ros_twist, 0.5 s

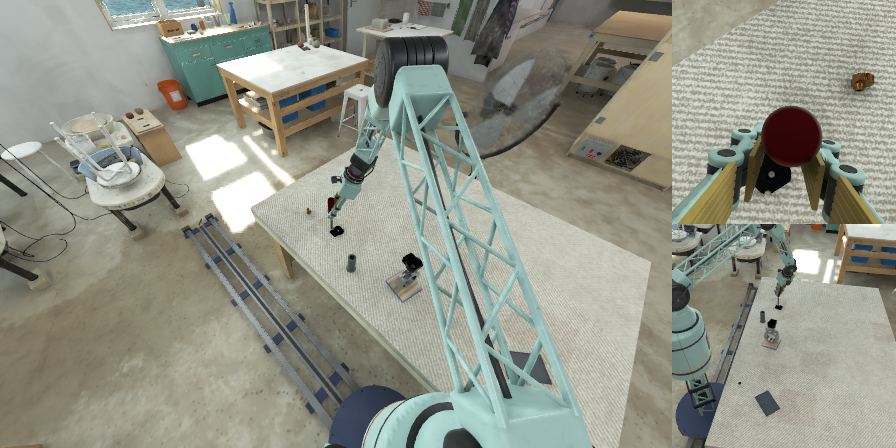R 839 415 147, -8 39 -92, 98 20 0, 34. Base. Head 12 50. Camera 55 226 1014, 63 13 -77, 21 -98 0

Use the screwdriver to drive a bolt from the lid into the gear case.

twist: {linear: {x: 0.000, y: 0.002, z: 0.002}, angular: {x: 0.00, y: 0.00, z: 0.00}}
gripper: {position: 0.020}
cmd_vel: {linear: {x: 0.000, y: 0.000}, angular: {z: 0.000}}
head: {pan: 0.00, tilt: 0.00}
